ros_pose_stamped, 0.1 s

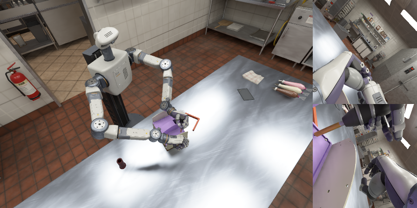R 768 -241 144, 64 -11 -76, 61 68 42, 3, tips 18 34 106, 18 60 108, 7 43 74, -10 40 66, -21 39 59. L 721 -162 253, 50 -87 1, -87 -50 -5, 0, tips 19 -29 123, 22 -41 122, 6 -41 122, -10 -39 74, -22 -37 72. Base. Camera 872 -674 1075, -37 55 -75, 87 49 -7
right_pose: {position: {x: 0.7676, y: -0.2405, z: 0.1439}, orientation: {x: 0.392, y: 0.851, z: 0.092, w: 0.336}}
right_gripper: {position: 0.0033}
right_thumb: {thumb_x: 0.0176, thumb_y: 0.0336, thumb_z: 0.1065}
right_index: {index_x: 0.0184, index_y: 0.0602, index_z: 0.1081}
right_middle: {middle_x: 0.0065, middle_y: 0.0434, middle_z: 0.0739}
right_ring: {ring_x: -0.0101, ring_y: 0.0401, ring_z: 0.0657}
right_little: {little_x: -0.0211, little_y: 0.0389, little_z: 0.0595}
left_pose: {position: {x: 0.7208, y: -0.1622, z: 0.2528}, orientation: {x: 0.600, y: -0.369, z: 0.623, w: 0.340}}
left_gripper: {position: 0.0000}
left_thumb: {thumb_x: 0.0188, thumb_y: -0.0289, thumb_z: 0.1231}
left_index: {index_x: 0.0222, index_y: -0.0408, index_z: 0.1221}
left_middle: {middle_x: 0.0057, middle_y: -0.0409, middle_z: 0.1220}
left_ring: {ring_x: -0.0098, ring_y: -0.0389, ring_z: 0.0738}
left_little: {little_x: -0.0220, little_y: -0.0374, little_z: 0.0721}
base: {forward: 0.0000, left: 0.0000, turn_left: 0.000}

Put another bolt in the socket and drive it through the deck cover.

right_pose: {position: {x: 0.7682, y: -0.2406, z: 0.1434}, orientation: {x: 0.392, y: 0.851, z: 0.092, w: 0.336}}
right_thumb: {thumb_x: 0.0176, thumb_y: 0.0339, thumb_z: 0.1067}
right_index: {index_x: 0.0184, index_y: 0.0602, index_z: 0.1080}
right_middle: {middle_x: 0.0065, middle_y: 0.0436, middle_z: 0.0738}
right_ring: {ring_x: -0.0101, ring_y: 0.0403, ring_z: 0.0653}
right_little: {little_x: -0.0215, little_y: 0.0390, little_z: 0.0591}
left_pose: {position: {x: 0.7214, y: -0.1628, z: 0.2473}, orientation: {x: 0.597, y: -0.365, z: 0.626, w: 0.344}}
left_thumb: {thumb_x: 0.0191, thumb_y: -0.0319, thumb_z: 0.1227}
left_index: {index_x: 0.0205, index_y: -0.0374, index_z: 0.1209}
left_middle: {middle_x: 0.0057, middle_y: -0.0410, middle_z: 0.1220}
left_ring: {ring_x: -0.0100, ring_y: -0.0398, ring_z: 0.0662}
left_little: {little_x: -0.0215, little_y: -0.0395, little_z: 0.0597}
